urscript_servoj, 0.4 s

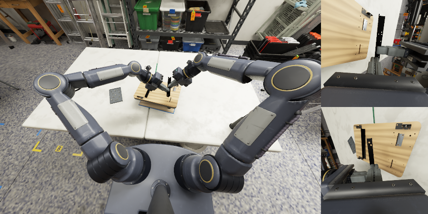R joints 1 36 20 90 7 52 10, 502 -11 201, 0 62 -79, 0 -79 -62, 0. L joints 37 51 66 100 -21 45 -152, 469 9 198, 0 -79 -62, 0 -62 79, 1. Torso joints 456. Base. Camera 42 7 695, 52 5 -85, 10 -100 0
servoj([0.0211, 0.6232, 0.3426, 1.5638, 0.1304, 0.9087, 0.1722]) # right
rq_move(254) # right
servoj([0.6380, 0.8977, 1.1501, 1.7465, -0.3629, 0.7905, -2.6551]) # left
rq_move(253) # left
set_torso([0.456])
set_base([0.000, 0.000, 0.0000])

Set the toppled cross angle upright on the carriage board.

servoj([0.0209, 0.6230, 0.3424, 1.5641, 0.1293, 0.9084, 0.1714]) # right
rq_move(255) # right
servoj([0.6458, 0.8945, 1.1559, 1.7462, -0.3598, 0.7971, -2.6580]) # left
rq_move(207) # left
set_base([0.000, 0.000, -0.0002])
